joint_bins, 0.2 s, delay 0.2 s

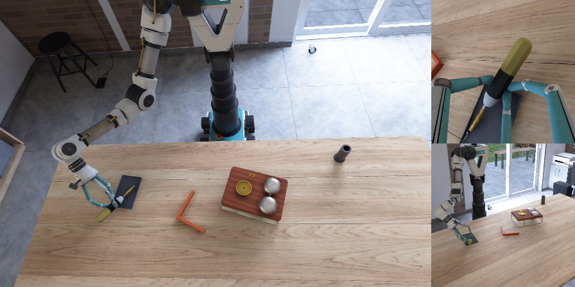R joints 34 19 30 68 41 -92 84, 663 -463 802, 52 46 -72, -21 -75 -63, 18, tips 0 -24 198, 4 10 195, -3 10 195. Torso joints 398. Base. Camera 951 65 1808, -49 -9 -86, -2 100 -9

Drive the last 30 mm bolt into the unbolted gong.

127 128 129 128 128 127 128 27 128 128 128 128 128 128 128 128 128 128 128 128 128
